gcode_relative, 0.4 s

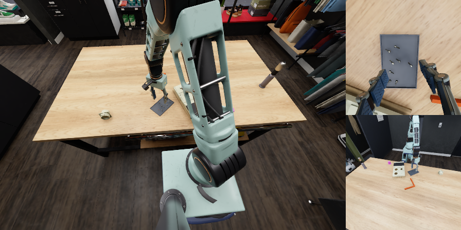R 458 170 840, -1 0 -100, 50 87 0, 68. Base. Camera -14 129 1428, 50 -5 -87, -9 -100 0

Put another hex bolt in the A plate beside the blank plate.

G91 G1 X7.3 Y3.0 Z-12.5 A-0.2 B-0.3 C20.3 S32.6
